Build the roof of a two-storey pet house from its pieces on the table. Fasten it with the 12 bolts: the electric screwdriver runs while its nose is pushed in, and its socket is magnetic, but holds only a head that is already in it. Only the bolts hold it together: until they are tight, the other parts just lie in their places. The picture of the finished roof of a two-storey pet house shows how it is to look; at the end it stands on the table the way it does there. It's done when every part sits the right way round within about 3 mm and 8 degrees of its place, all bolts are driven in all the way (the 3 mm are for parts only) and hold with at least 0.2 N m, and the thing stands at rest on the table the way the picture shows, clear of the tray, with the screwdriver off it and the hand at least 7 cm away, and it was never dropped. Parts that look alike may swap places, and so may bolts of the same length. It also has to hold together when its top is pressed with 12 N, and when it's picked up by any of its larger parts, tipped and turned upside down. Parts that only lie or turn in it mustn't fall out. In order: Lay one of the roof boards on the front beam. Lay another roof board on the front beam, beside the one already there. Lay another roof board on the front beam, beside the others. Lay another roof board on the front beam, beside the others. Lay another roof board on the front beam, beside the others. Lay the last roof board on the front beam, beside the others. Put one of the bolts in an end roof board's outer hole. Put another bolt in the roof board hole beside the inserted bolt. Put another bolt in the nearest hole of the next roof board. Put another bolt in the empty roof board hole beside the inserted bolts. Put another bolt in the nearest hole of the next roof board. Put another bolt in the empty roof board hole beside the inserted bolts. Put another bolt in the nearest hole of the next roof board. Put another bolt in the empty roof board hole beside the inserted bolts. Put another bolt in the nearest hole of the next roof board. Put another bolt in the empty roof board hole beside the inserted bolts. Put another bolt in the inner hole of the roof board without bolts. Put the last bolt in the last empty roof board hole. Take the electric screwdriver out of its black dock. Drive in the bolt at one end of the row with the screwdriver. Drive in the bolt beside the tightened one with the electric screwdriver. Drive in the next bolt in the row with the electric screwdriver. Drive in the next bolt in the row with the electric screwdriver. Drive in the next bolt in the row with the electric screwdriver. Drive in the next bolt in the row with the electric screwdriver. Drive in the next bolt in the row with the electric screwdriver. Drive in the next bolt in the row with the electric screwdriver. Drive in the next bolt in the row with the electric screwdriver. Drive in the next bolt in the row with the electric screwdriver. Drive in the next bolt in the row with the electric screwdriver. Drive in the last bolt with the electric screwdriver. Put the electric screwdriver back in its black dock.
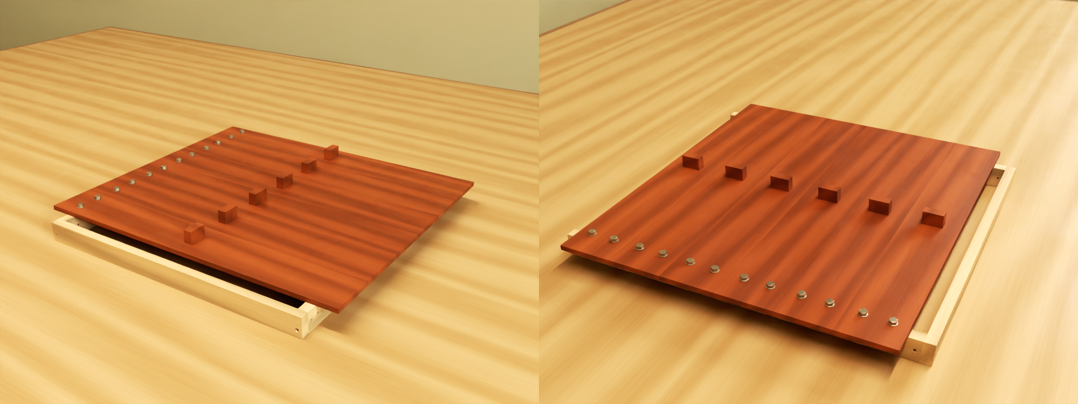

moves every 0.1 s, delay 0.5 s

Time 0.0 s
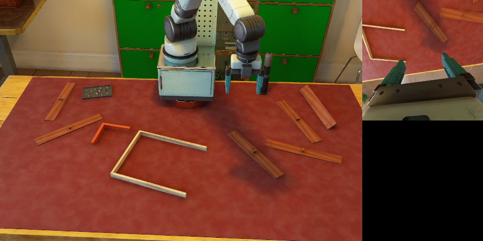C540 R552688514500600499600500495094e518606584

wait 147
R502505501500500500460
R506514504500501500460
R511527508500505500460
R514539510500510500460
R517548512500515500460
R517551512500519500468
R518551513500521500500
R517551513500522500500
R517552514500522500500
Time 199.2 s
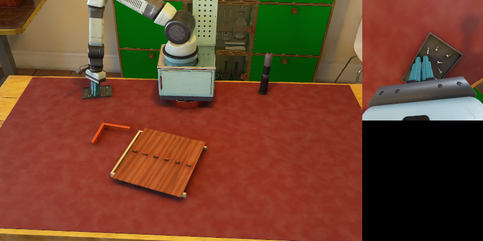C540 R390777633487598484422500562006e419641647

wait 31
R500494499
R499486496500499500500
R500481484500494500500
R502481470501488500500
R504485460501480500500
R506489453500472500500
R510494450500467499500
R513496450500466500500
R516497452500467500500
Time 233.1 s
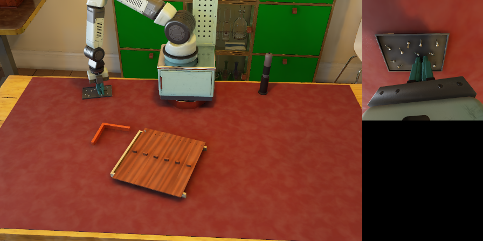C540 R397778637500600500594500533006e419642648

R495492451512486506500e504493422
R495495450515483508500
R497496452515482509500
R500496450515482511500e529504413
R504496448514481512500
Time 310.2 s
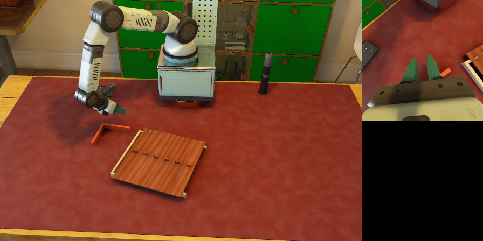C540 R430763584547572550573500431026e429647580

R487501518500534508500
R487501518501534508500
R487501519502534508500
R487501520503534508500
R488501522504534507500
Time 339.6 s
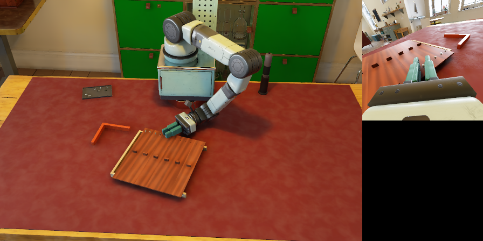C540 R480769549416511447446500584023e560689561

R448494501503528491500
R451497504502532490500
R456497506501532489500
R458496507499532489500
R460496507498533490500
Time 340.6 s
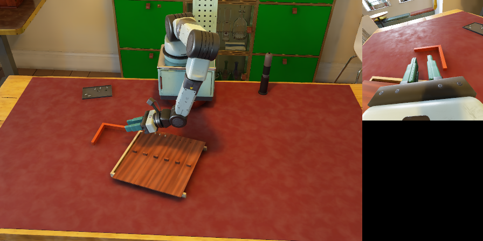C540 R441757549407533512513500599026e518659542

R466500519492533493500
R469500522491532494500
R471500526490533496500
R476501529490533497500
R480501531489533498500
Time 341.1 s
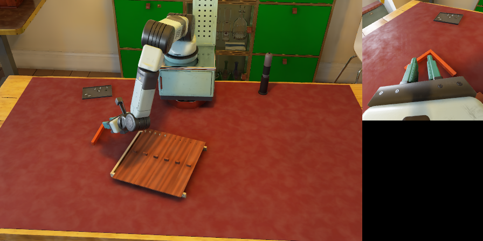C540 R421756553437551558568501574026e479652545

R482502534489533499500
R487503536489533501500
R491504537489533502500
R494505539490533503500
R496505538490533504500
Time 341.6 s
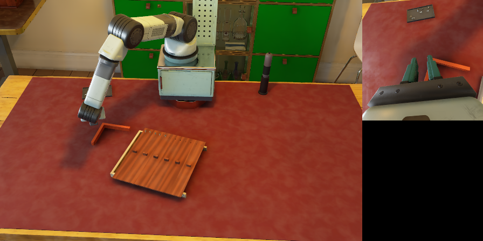C540 R403757567489569572599500515026e450653557

R500505537491533506500
R501504538492533507500
R503504538492533508500
R503504538493533509500
R505504538495533509500
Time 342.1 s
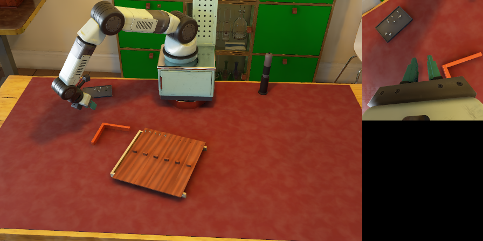C540 R397758585523581554592500460026e431649576

R506504539496532509500
R507505543497533510500
R508507544498530510500
R510510548499526509500
R510511544500519507500
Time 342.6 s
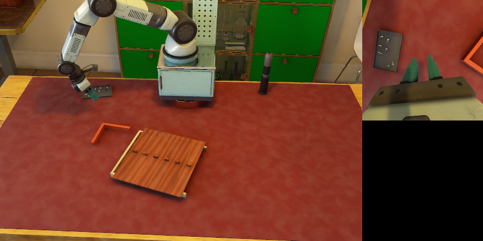C540 R398761605535591522552500414026e423640597

R510513539501513504500
R508514529500507502500
R505515516500503501500
R502513507
R500508502
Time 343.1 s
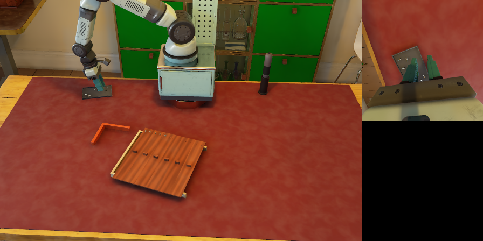C540 R402765631523597498494500400026e421634619

hold
hold
hold
hold
hold
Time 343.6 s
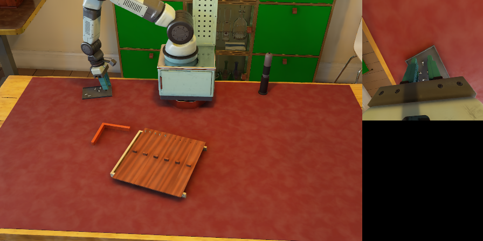C540 R405772641520598496484500401026e419638630

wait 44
R500500500500500500484
R500501500
R500503500
R501505500500501500500
R501507501
R501508501501501500500
R501507500
R500506500
R500505500
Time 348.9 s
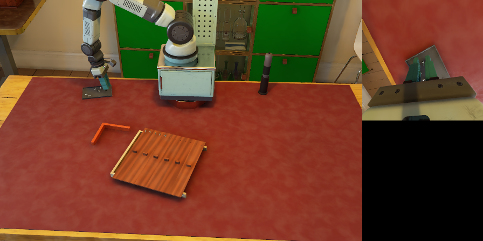C540 R405773641520598497484500401011e418639631

R500504500
hold
R500501500
R500500500500500500490
hold
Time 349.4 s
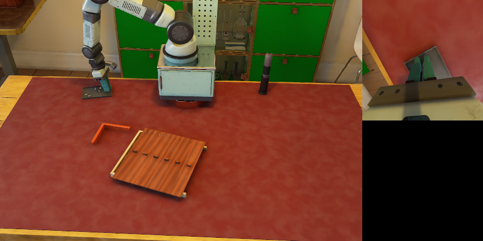C540 R405776642520598497483501401010e416641631

hold
hold
hold
hold
hold
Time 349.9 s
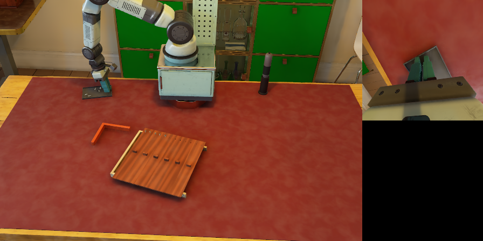C540 R405777642520598497483501401008e416642631

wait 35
R500498499
R499490498
R498482492500499500500
R495481478499496499500
R493484464499491497500
R490489454500484494500
R490493450500478492500
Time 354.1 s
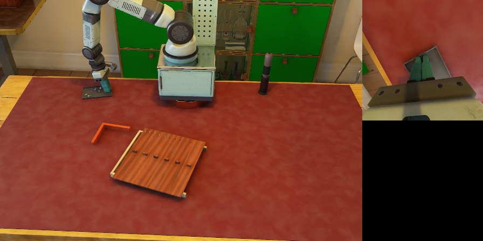C540 R405777641520598497483501401006e416642631

R492496452501472491500
R493497456502468490500
R495498459503467490500
R496497460504467490500
R498497462506467491500
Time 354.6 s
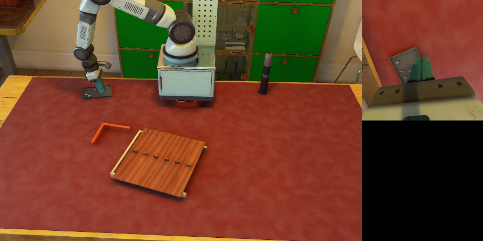C540 R402768625526597500501500400006e419637618

R500497461507467492500
R501496460508467493500
R502496460509467493500
R503496461510467494500
R505496461510467496500
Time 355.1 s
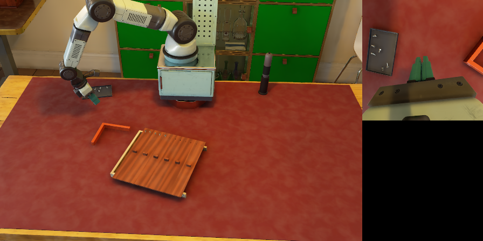C540 R399767602536590525556500417006e422645596

R509497463510467498500
R513497464510466499500
R517497465511467500500
R521497466511467501500e542504468
R523497470511467502500
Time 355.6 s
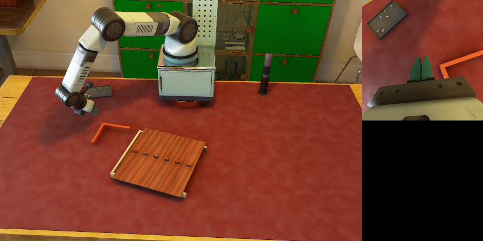C540 R400765581521579557594500466006e431653573

R525496473510467504500
R530496475509467505500
R532496479509467506500
R536496481508467507500
R537496485507467508500
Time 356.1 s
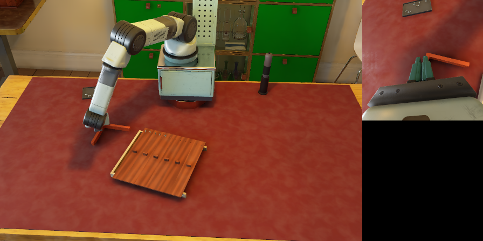C540 R409763562480566572596500527006e452657554

R538495488506467509500
R539495491505468510500
R540496492504467510500
R541497493503467511500e576518511
R542498493501467511500
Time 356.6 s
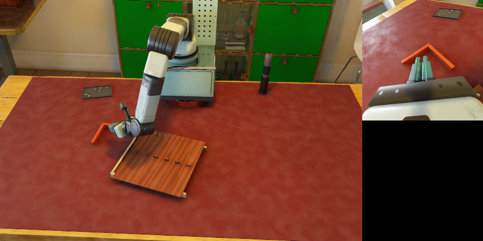C540 R427761551432550554563501578006e483656542

R543499494500467511500
R548500496499467511500
R551500498497469510500
R552502501497475508500
R550506503498481506500
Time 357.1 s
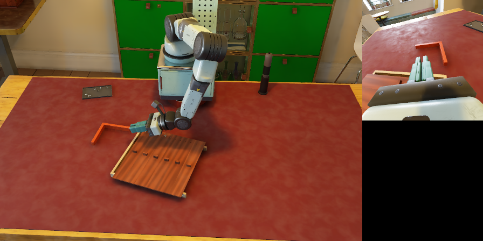C540 R446759547406533511512500599006e524662543

R542510504498488503500
R531512503498494502500
R518513502499498501500
R507512501500499500500
hold
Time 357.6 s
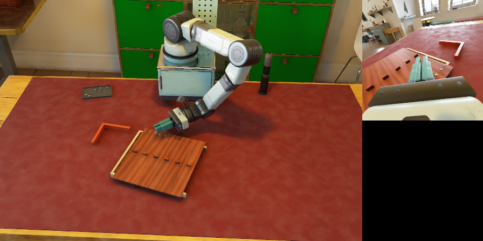C540 R471759546411515458457500590006e559677560

R500502500
hold
hold
hold
hold
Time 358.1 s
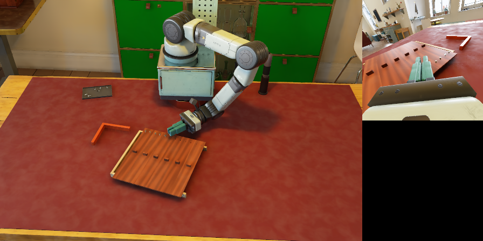C540 R485765547416511447446500584006e567684568

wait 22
R500501500
R499502500
R499503500
R499503499
R500503499
R500503500
R500503501
R500502500
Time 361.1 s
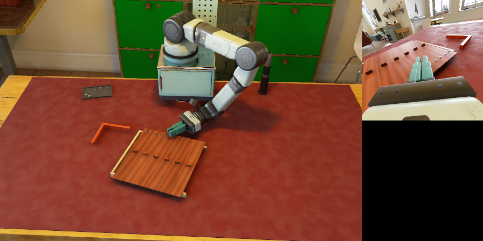C540 R485766547416511447446500584006e567685568

R501502500
R500502500
R500502500
hold
hold
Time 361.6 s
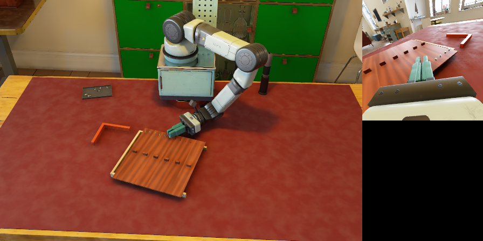C540 R485768547416511447446500584006e567687568

hold
hold
hold
hold
hold
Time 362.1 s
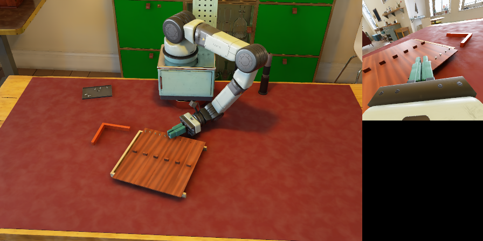C540 R485768547416511447446500584006e567688568

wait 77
R500501501
R500502501
hold
R500501500
R500501500500500500514
R500500500500500500506
hold
hold
R499496500500500500514
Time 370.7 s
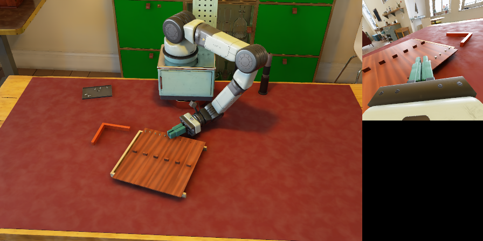C540 R485769547416511447446500584006e567688568

R497487499
R487481497501502500500
R473482495501505499500
R460485495502510497500
R451487495503517494500
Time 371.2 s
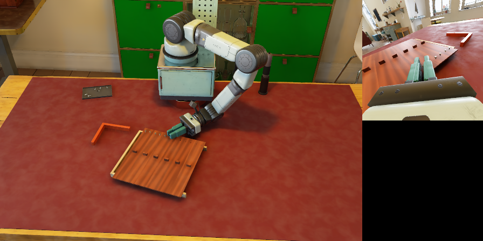C540 R485769547416511447446500584012e567688568

R448490496503524492500
R449493500502529490500
R454496503502531488500
R458498503501531488500
R460499504499532488500
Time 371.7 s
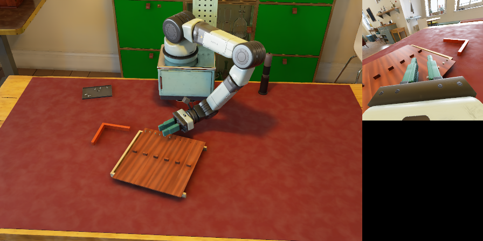C540 R474761546413514453453500588026e562680563

R462499505498532488500
R463499507497532488500
R464499509495532489500
R463499511494533489500
R465500512493532490500
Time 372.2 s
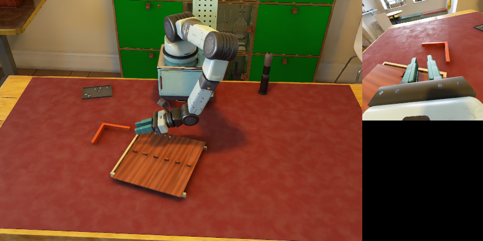C540 R449758545405532502502500600026e530661546

R465500513491532491500
R466500514490532493500
R467500517490531494500
R471502520490531495500
R473502524489532496500
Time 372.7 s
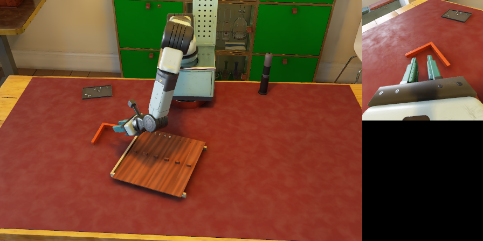C540 R430757548431553549558500581026e491651543

R475502527488532497500
R477501529488531499500
R480501531488532501500
R484502532488531502500
R486503535488532503500
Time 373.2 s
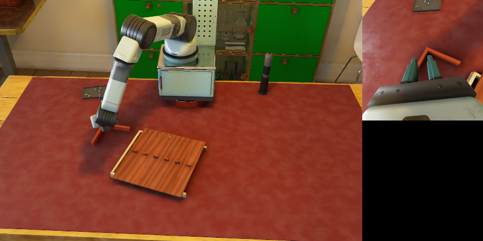C540 R411757557475570567594501534026e459650552

R489503536489532505500
R492504537490533506500
R493504537490533507500
R495505537491531508500
R496504537493531509500
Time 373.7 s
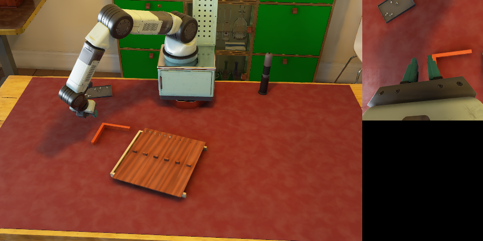C540 R400758572513584553597500476026e438647569

R498504538494532510500
R499504539494532511500
R499504540495532511500
R500505542497532511500
R502507545499531511500
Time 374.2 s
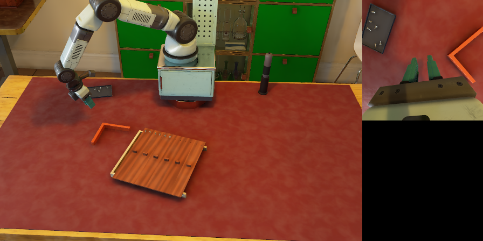C540 R395760592525594523566501425026e428640589

R504508548500527510500
R506510549501522509500
R506512544501515506500
R505514537501509503500
R503515525501505501500
